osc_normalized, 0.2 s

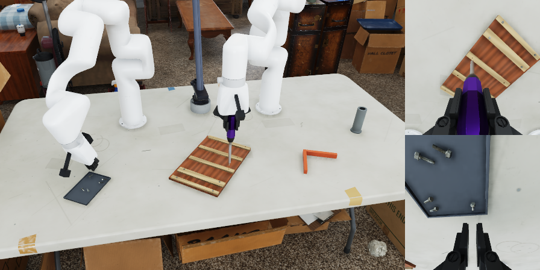R 415 -485 55, -28 22 -93, -61 -80 0, 10. L 491 20 220, 2 0 -100, 0 -100 0, 27. Camera 1471 -266 861, -81 15 -56, 18 98 0

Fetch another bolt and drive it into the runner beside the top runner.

[0.000, 0.000, 0.000, 0.000, 0.000, 0.000, 0.78, 0.002, 0.001, -0.009, 0.000, 0.000, 0.000, 0.97]
